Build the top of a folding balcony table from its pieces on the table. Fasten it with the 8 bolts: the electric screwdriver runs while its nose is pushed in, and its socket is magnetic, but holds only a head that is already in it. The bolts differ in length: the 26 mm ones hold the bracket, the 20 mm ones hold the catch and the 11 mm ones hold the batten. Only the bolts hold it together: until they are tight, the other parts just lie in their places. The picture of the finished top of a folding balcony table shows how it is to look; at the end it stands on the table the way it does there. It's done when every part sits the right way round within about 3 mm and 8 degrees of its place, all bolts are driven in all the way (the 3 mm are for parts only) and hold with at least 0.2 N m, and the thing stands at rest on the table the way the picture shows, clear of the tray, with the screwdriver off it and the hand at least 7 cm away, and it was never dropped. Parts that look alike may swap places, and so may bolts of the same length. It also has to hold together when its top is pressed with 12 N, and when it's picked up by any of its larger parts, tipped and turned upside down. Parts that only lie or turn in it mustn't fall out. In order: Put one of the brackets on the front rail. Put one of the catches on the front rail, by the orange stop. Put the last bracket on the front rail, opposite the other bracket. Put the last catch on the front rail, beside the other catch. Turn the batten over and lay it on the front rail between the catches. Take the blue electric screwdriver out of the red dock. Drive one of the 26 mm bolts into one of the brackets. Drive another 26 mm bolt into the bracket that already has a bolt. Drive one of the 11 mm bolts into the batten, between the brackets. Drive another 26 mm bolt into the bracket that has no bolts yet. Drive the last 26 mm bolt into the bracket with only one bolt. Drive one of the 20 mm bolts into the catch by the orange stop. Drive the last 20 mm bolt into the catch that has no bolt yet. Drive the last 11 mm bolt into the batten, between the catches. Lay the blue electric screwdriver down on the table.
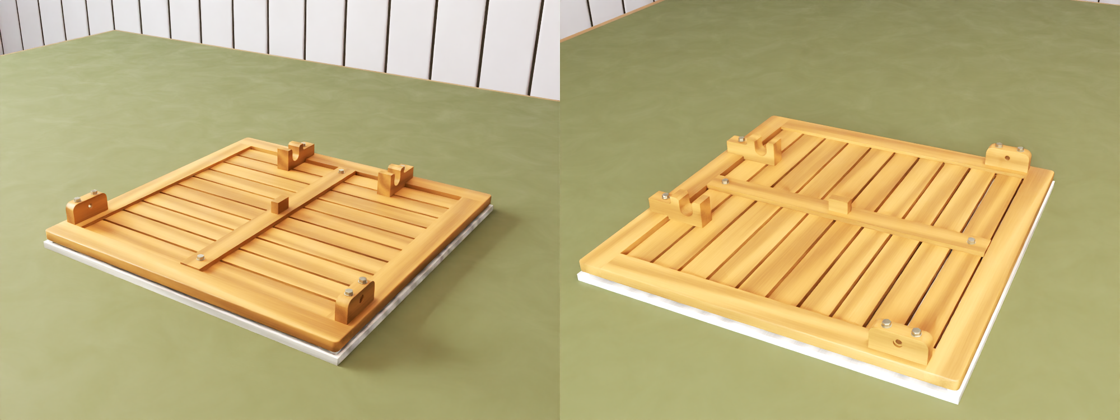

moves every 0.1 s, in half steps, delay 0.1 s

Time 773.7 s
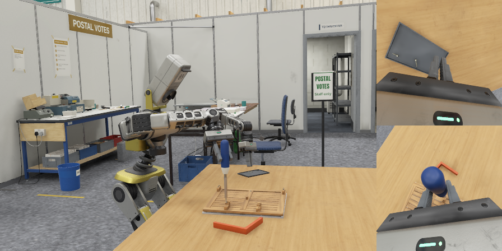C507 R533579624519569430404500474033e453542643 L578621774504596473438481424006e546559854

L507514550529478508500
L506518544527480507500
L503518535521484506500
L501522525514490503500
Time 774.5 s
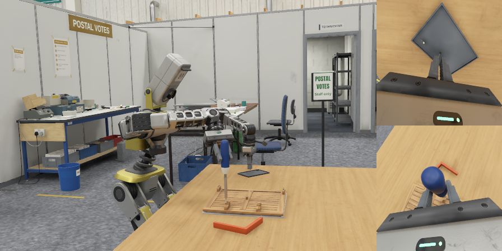C507 R533579624519569430404500474033e453542643 L580627787500600500457500410006e549559851

hold
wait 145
R500500500 L500502502
L498504502500502500500
R500504498 L498508502
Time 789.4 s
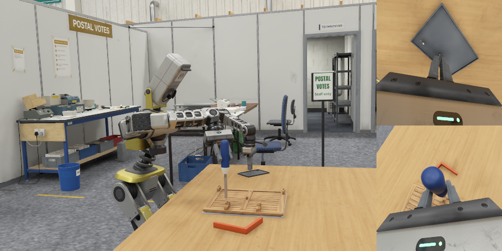C507 R533579624519569430404500473033e453542643 L580628787500600500457500410006e549560851

R501506496 L498510502500502500500
R501506496 L500512502
R498506498 L500512502
R498506500 L502510500
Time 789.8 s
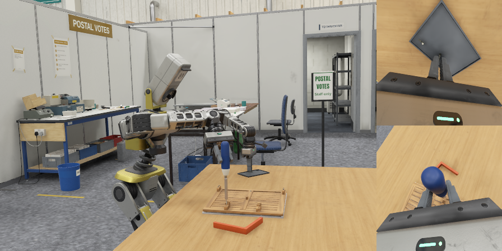C507 R533581623519569430404500473033e453543643 L580631788500600500456500410006e549560851

R500504500 L502508500
R502502502 L500506500
R500502502 L498504500
R498502502
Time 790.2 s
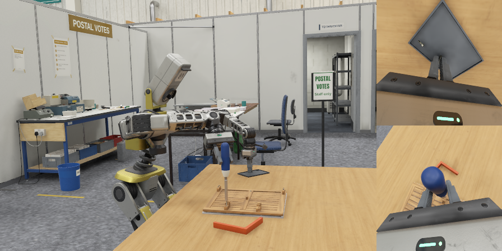C507 R533582623519569430404500474033e453543643 L580632788500600500456500410006e549560850

R500502500
R500502500
L500502500500502502497
R500504500
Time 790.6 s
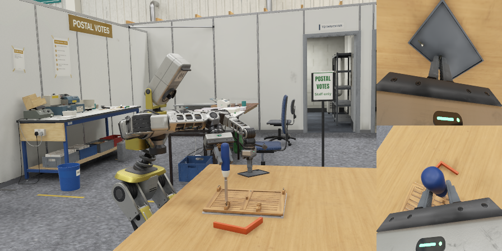C507 R533582623519569430404500474033e453543643 L580632788500600500456500410003e549560850

L500502500
hold
R500504500
L500502500500500500508
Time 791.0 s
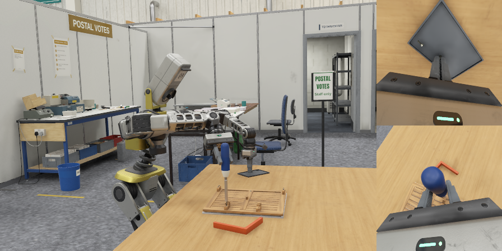C507 R533582623519569430404500474033e453543643 L580632788499600500455500411002e549560850

hold
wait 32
L500498500
R500502500 L500496500
R500498500 L500488498
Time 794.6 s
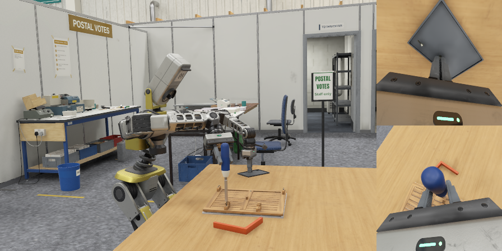C507 R533582623519569430404500474033e453543643 L580632788499600500455500411002e549560850

R500496500 L500484498
R500494500 L499480494496502499500
R500492500 L496478487492506498500
R500494500 L495480475485512495500
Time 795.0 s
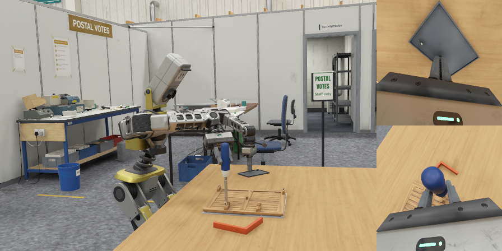C507 R533581623519569430404500473033e453543643 L579628786500600497453498412002e548560851

R500498500 L493484462479516494500
R500500500 L491486453475520493500
R500502502 L488486449473524493500
R500504502 L488488445471524492500
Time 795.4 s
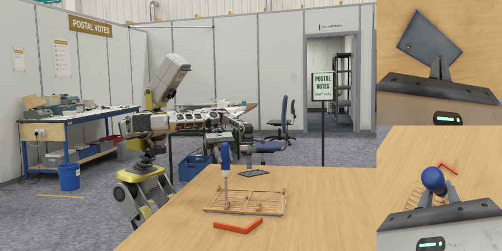C507 R533582623519569430404500474033e453543643 L578624777503598480440486421002e547559853

L486488444469524494500
R500502502 L486490444469524494500
R500502502 L489490443469524492500
R500502500 L489490443469524492500
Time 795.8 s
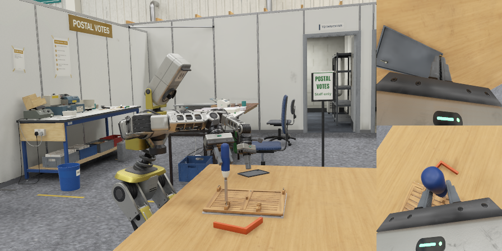C507 R533582623519569430404500474033e453543643 L575622765502591458427473437002e546560853

L488490445469522492500
R500500500 L488488447471522492500
L486488446471524492500
L484488446469524492500e508504489
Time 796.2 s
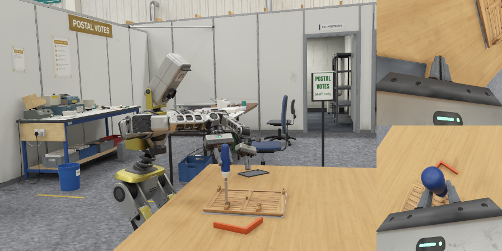C507 R533583623519569430404500474033e453544643 L572620753498580440416466458002e547562852

Re500506500 L486490448469524492500
L487490451469524492500e511510486
L485492450471524492500
L483488450471522492500
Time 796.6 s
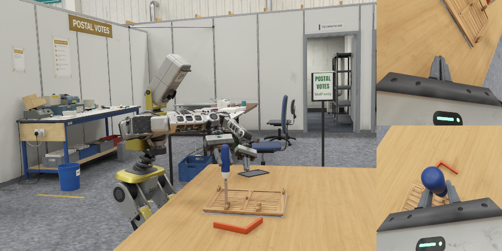C507 R533583623519569430404500474033e453544643 L569618742490565424408464482002e550564849

L479490449471524492500
L481490449469524492500
L483492450469524492500
L485492450469524492500
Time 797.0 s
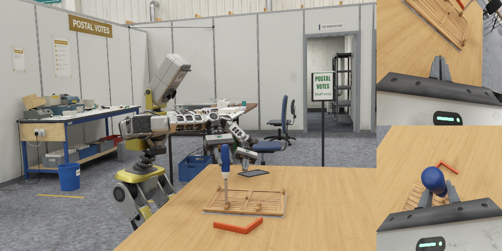C507 R533583623519569430404500474033e453544643 L565616732480550416406467503002e552569845

L487492451469524490500
L485492452469524490500
L483492452471524492500
L481494453471524492500
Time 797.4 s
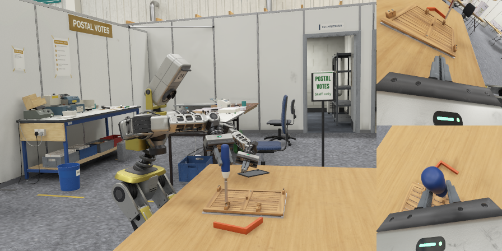C507 R533583623519569430404500474033e453544643 L562615722467532411406476526002e553579837

L480496455469522492500
L480496457469522492500
L482496456471522492500
L486496458475520493500
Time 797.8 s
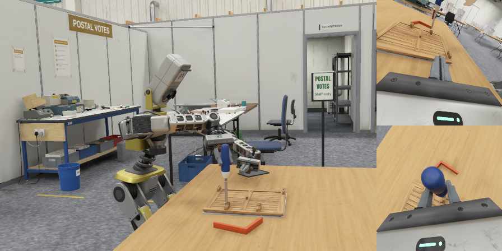C507 R533583623519569430404500474033e453544643 L558613712453515413412489545002e553590826

L488498465479518494500
L492500476487512495500
L496500487493506497500
L499500494
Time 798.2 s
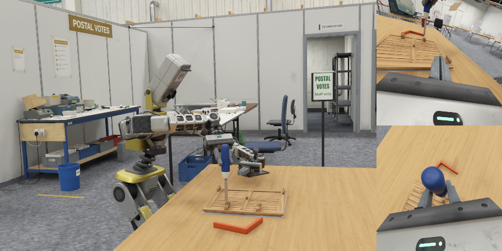C507 R533583623519569430404500474033e453544643 L556613706444505417417499556002e553596813

L498500498
hold
hold
hold
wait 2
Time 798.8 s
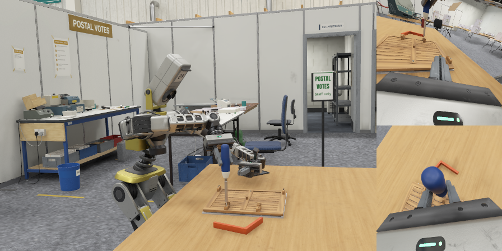C507 R533583623519569430404500474033e453544643 L556613705444505417417500556002e553596813

R498500500
R498502500
R498504500
R500506500
R500506502
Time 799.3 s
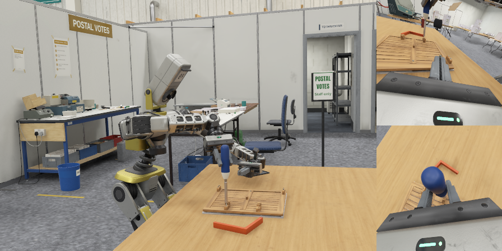C507 R533584623519569430404500474033e452544643 L556613705444505417417500556002e553596813

R500506502
R500506502
R498506502
R496508501
